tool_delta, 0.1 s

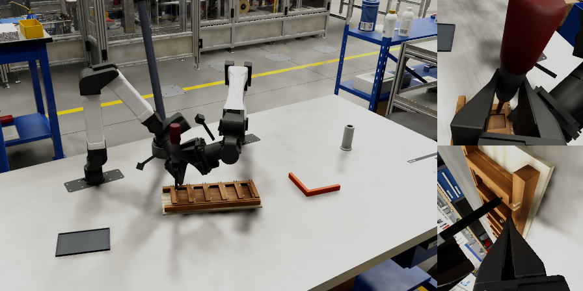R -110 832 1277, 55 58 -60, -28 81 53, 0. L -117 696 1248, -93 36 2, 2 2 100, 29. Camera 873, 1 48 88, 100 -2 0

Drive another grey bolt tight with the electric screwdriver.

R500500500500500500501 L500500500500500499490
